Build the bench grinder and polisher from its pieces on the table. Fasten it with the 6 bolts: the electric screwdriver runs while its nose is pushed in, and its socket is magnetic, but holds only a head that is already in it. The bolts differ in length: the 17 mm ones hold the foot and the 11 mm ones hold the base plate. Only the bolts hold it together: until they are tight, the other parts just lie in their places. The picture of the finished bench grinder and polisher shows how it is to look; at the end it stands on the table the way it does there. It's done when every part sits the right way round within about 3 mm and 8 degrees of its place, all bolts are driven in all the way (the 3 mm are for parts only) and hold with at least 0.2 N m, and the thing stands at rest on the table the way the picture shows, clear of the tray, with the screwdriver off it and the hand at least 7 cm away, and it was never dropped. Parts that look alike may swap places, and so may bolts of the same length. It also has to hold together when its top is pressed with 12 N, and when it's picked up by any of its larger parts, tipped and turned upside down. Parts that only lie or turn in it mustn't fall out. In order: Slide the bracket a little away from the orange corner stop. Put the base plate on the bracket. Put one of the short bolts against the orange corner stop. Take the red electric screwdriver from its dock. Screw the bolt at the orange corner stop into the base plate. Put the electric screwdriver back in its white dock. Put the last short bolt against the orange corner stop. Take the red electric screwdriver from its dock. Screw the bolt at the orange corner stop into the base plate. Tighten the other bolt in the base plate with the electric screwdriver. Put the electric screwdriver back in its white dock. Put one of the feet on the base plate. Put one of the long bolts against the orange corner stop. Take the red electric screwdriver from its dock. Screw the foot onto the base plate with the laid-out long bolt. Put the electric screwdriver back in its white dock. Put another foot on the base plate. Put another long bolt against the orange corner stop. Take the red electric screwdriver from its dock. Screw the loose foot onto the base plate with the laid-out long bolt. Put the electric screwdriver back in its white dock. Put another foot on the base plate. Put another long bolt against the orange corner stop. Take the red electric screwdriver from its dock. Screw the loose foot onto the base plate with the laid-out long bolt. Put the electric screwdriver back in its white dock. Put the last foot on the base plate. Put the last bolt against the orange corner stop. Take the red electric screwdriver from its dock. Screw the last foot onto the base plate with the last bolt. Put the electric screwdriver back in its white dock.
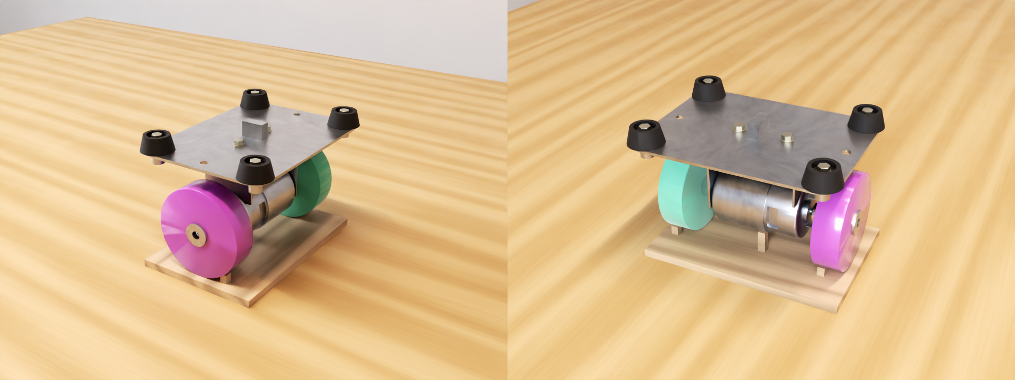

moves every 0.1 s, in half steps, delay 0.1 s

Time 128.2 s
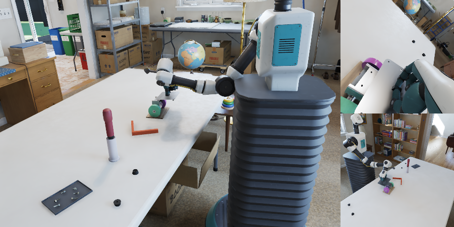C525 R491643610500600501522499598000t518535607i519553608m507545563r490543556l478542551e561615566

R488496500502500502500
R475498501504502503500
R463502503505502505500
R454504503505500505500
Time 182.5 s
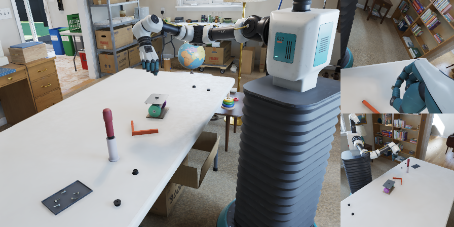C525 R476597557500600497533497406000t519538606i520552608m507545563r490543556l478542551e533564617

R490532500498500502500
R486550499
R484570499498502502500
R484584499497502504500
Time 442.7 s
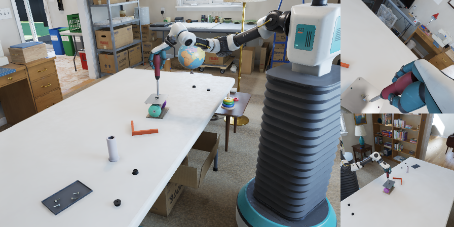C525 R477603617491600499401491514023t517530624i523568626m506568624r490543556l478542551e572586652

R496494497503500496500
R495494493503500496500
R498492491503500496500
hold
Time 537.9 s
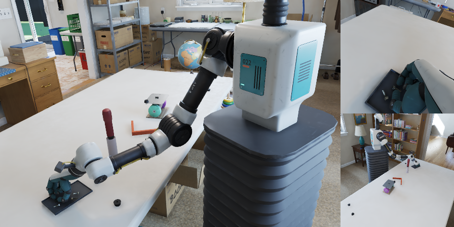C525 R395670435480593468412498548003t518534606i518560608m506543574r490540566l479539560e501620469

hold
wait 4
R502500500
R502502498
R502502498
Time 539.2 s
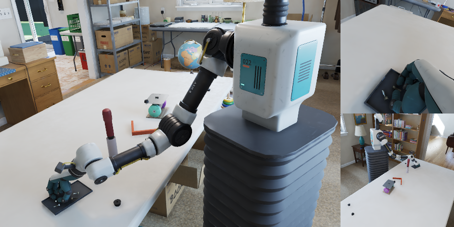C525 R395671435480593468412498548003t518533606i518560608m506543574r490540566l479539560e501620469

hold
Rt499499501
R502498498
R502502498
R504504499t500504500i501495500
hold
R502504500i500495500
Ri500495500
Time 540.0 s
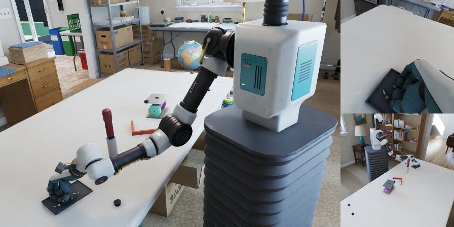C525 R395671435480593468412498548000t518537606i519556608m506543574r490540566l479539560e501620469

hold
Rt499502501i500496500
hold
Rt500499500l500500499
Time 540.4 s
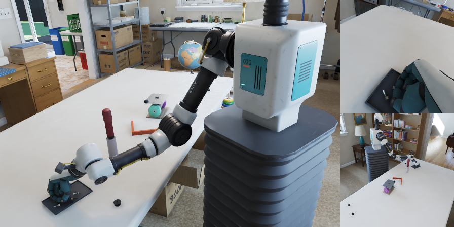C525 R395671435480593468412498548000t518538606i519552608m506543574r490540566l479539560e501620469

Rt500501498i501497497m500500497r500500498l500500498
Rr500500497l501500497
Rt500503499i501496498m500500497r500500497
Ri500497500m500500497r500500497l501500497
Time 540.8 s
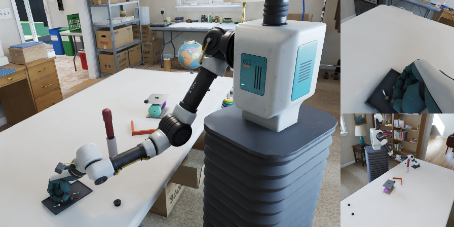C525 R395671435480593468412498548000t518537605i520551606m506543572r490540564l479539557e501620469

Rm500500497r500500497
Ri500497499m500500497l500501498
R504500501m500500497r500501498
R504492501m500501498l500501499
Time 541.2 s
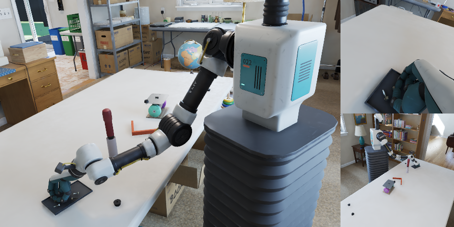C525 R395671435480593468412498548000t518537605i519551607m506543568r490540560l479539555e501620469

R504484499l500501499
R502478498t500504498r499501499
R502476500t500505498i501496498m500500498r499501498l500501499
R502476500l500501498
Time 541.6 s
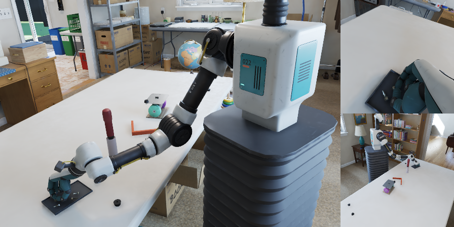C525 R395669435480593468412498548000t518538606i519551608m506544566r490541559l479541553e501620469

R502480500i501495497m500501498r500501498
Rm500501498r500501498
Rl500500499
Rr500501499
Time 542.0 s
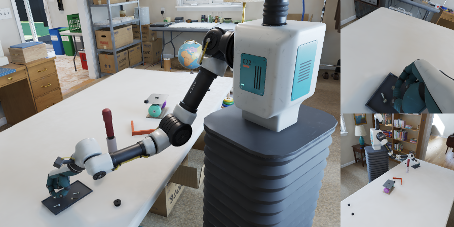C525 R395666435480593468412498548000t518538606i519551608m506545563r490542557l478542552e501620469

hold
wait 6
Rt501505498
hold
hold
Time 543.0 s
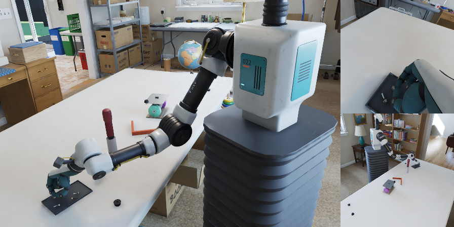C525 R395666435480593468412498548000t518538606i519551608m506545563r490543556l478542551e501620469

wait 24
R502494500
R499490504500498500500
R498484512502496498500
R494476521503490496500
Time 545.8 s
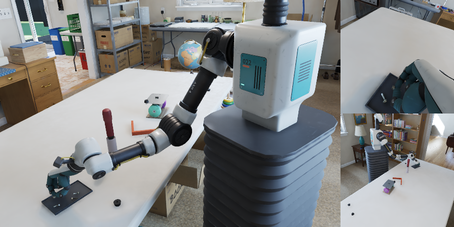C525 R394665436481593468412498547000t518538606i519551608m506545563r490543556l478542551e500620470

R490468529505484495500
R489460536507476493500
R490454541507468493500
R492452541507464493500
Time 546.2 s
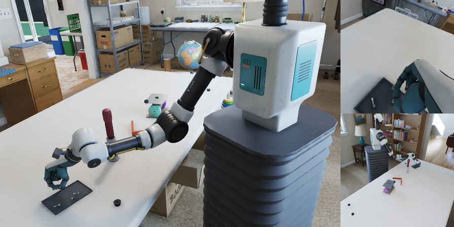C525 R392659442489595470406500535000t518538606i519551608m506545563r490543556l478542551e496618478

R497454536507464493500
R500454531507464493500
R503456525507464495500
R506458522507462497500
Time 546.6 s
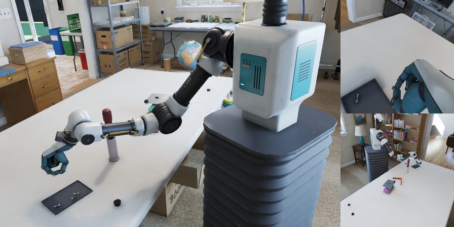C525 R392650450501597474400503509000t518538606i519551608m506545563r490543556l478542551e491614489

R508460520507462497500
R512460521507462497500
R512460519504464499500
R515462517504464499500
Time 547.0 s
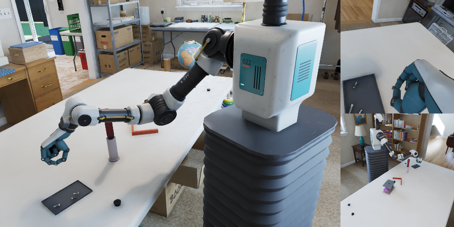C525 R393643454509598480402505482000t518538606i519551608m506545563r490543556l478542551e487610497

R515462517506462501500
R517464516506462501500
R519464516504464501500
R519464516504464501500
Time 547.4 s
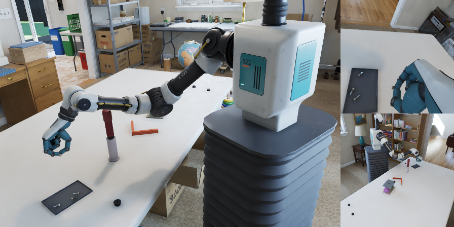C525 R396636458512598488410506456000t518538606i519551608m506545563r490543556l478542551e485604505

R521464517504464501500
R522466515504462501500
R523466515504462503500
R523466515504464503500
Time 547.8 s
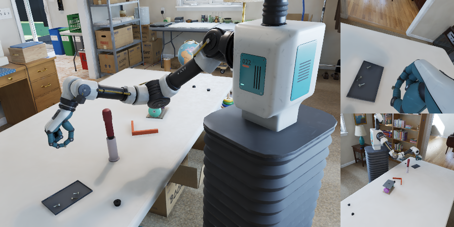C525 R400629462514599494425507434000t518538606i519551608m506545563r490543556l478542551e482599512

R523466515504464503500
R524464513502462502500
R526464513502462502500
R527466516502462502500
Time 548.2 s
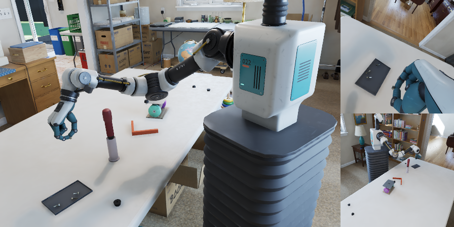C525 R405623465512599500446507416000t518538606i519551608m506545563r490543556l478542551e481593518

R529466516500464502500
R529464516500464502500
R529464516499462504500
R529464516499462504500
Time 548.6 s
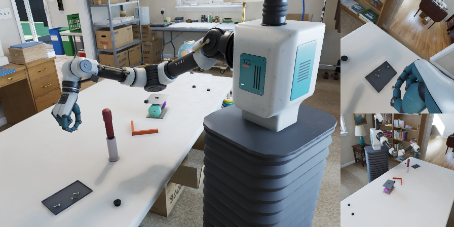C525 R410616469509599504470506405000t518538606i519551608m506545563r490543556l478542551e480586524

R531466517497462504500
R532464515498464502500
R532464515498464502500
R532462515495462503500
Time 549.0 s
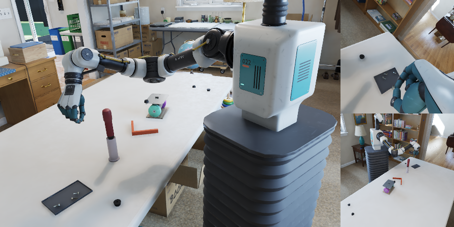C525 R416609472506600504497505400000t518538606i519551608m506545563r490543556l478542551e480579529

R531464517495464503500
R533462517493464503500i501496497
R532462515493464503500
R528466512493470503500
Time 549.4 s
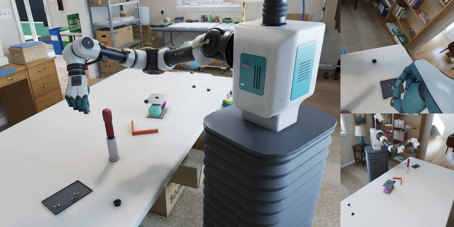C525 R422602476502600501524501403000t518538606i519552608m506545563r490543556l478542551e481571534

R523472509494476501500
R517478506496482499500
R514484503498488500500
R508490502498494500500
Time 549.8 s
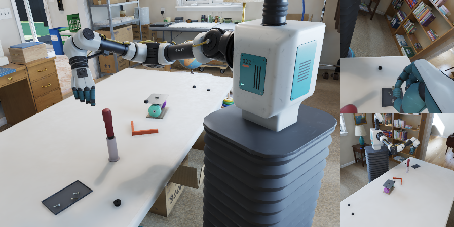C525 R426597477501600498539498408000t518538606i519552608m506545563r490543556l478542551e481567536

R504496501500498500500t502505497
hold
hold
hold
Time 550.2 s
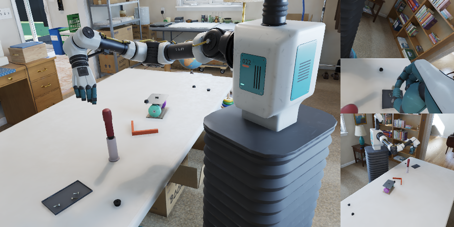C525 R427597478501600498541498409000t519538606i519552608m506545563r490543556l478542551e481567536

hold
B497499500
B492497500
B486495500
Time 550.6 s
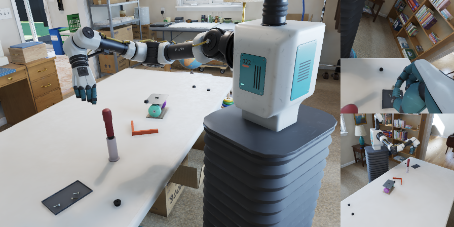C525 R427597478501600498541498409000t519538606i519552608m506545563r490543556l478542551e482567537

B479493500
Rt500505498 B473490500
B467488500
B462487499
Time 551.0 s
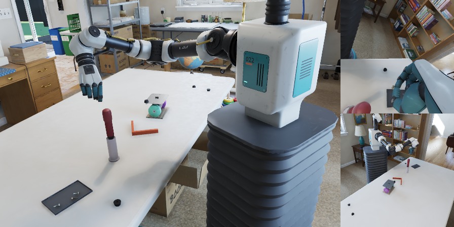C525 R433597487501600498541498409000t519538606i519552608m506545563r490543556l478542551e488566548

R504496499 B457485499
B455484500
B451482500
B450482500
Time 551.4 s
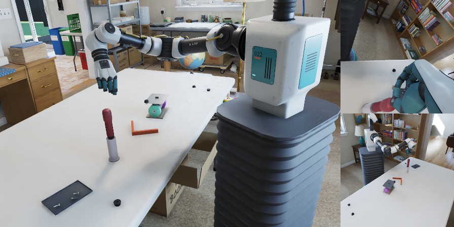C525 R444597504501600498541498409000t519538606i519552608m506545563r490543556l478542551e500567565

B447481500
B447482500
B447482499
B450482499
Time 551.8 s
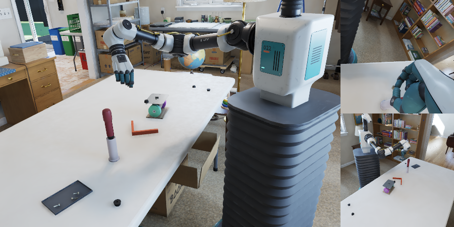C525 R457597524501600498541498409000t519538606i519552608m506545563r490543556l478542551e513567585

B451482500
B454484500
B459486500
B463487500
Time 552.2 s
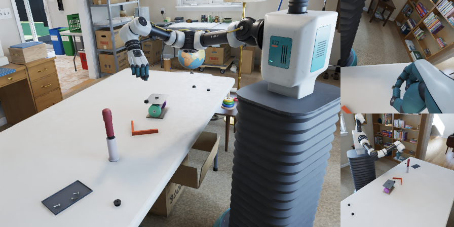C525 R469597543501600498541497409000t519538606i519552608m506545563r490543556l478542551e525567602

B469489500
B473490500
B480493500
B487495500
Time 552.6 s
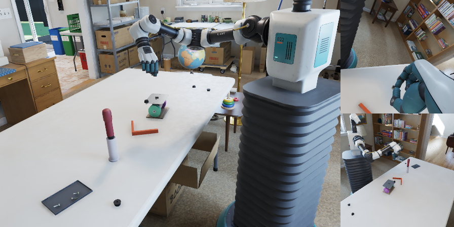C525 R477597554501600498541498409000t519538606i519552608m506545563r490543556l478542551e532567613

Ri501495498 B494498499
hold
Rt500505497
hold
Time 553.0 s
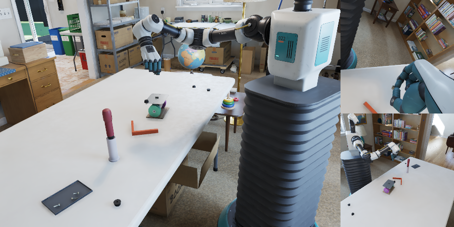C525 R478597556501600498540498409000t519538606i520551608m506545563r490543556l478542551e533567614

hold
hold
hold
hold
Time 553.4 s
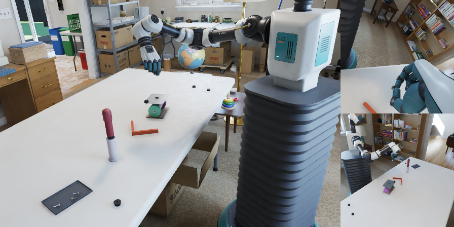C525 R478597556501600498541498409000t518538606i520552608m506545563r490543556l478542551e533567614

hold
hold
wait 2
Rt501505497
R500506500
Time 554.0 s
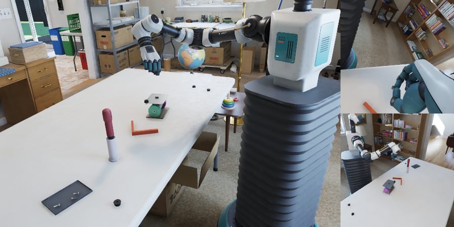C525 R478597556501600498541498409000t518538606i520552608m506545563r490543556l478542551e533567614

R496516499
R490534498498502502500
R484550497
R482570500498502502500
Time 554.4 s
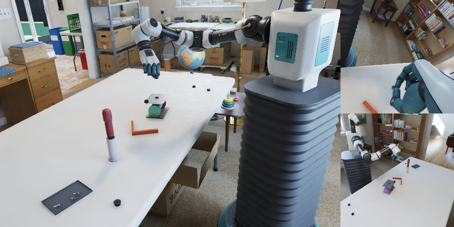C525 R476604556500600497540497408000t519538606i520551608m506545563r490543556l478542551e533572612

R482586498497500504500
R486598499
R492600500500502502500
R500600502
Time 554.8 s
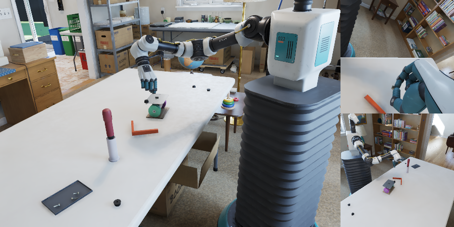C525 R472624556500600495539496408000t519538606i520551608m506545563r490543556l478542551e534583607

R506600501502500500500
R512598500
R518596502504498501500
R520586504504498501500
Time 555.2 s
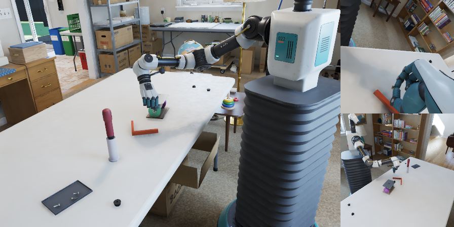C525 R474646557500600496539497408000t519538606i520551608m506545563r490543556l478542551e537594602

R520572502504498501500
R516548501502498500500
R514530501502498498500
R508512500
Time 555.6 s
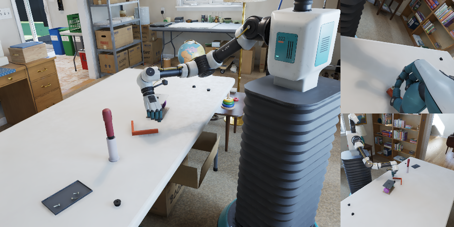C525 R477658558501600498541498409000t519538606i520551608m506545563r490543556l478542551e540600599

R504502499
hold
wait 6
R506502501
R507510504
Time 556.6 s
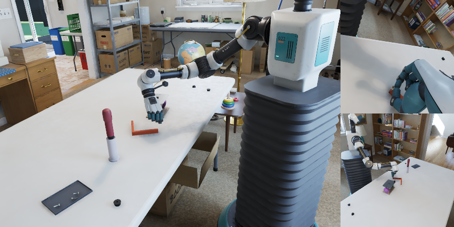C525 R477659558501600499541498409000t519538606i520551608m506545563r490543556l478542551e540600598

R511520504
R513530505500500502500
R512534502
R508530502
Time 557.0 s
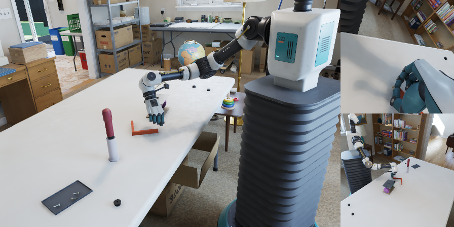C525 R479665559500600498541499409000t519538606i520551608m506545563r490543556l478542551e542602598

R504520499
R502512498
hold
hold
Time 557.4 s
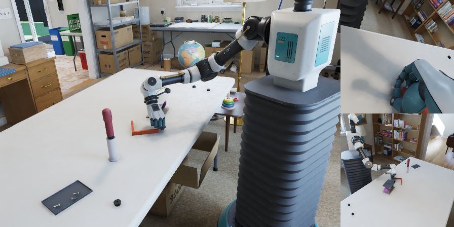C525 R480670559500600498541498409000t519538606i520551608m506545563r490543556l478542551e542604596

hold
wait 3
R502498498
R502502498
R502504498
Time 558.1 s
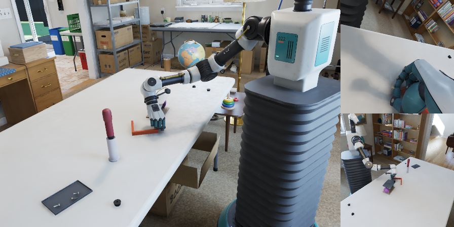C525 R480670559500600498541499409000t519538606i520551608m506545563r490543556l478542551e542604596

R502504500
R502504500
R502496498
R504494499
